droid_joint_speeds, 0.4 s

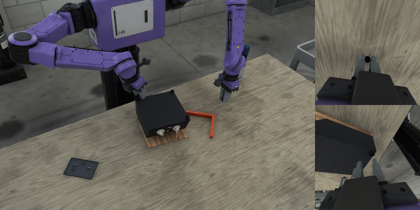R joints 99 54 72 123 -53 -74 150, 378 -95 159, -15 36 -92, -92 -40 -1, 27. L joints 127 25 6 104 -31 -32 119, 472 299 39, 0 -5 -100, 100 2 0, 16. Torso joints 740. Base. Camera 1193 -460 919, -64 35 -68, 48 88 1

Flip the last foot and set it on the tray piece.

[-0.70, 0.18, 0.45, -0.48, 1.08, 0.54, -1.22, 0.71, -0.11, 0.68, 0.63, 0.01, 0.43, -0.30, -0.36, 1.00, 0.001, 0.000, 0.000, 0.000]
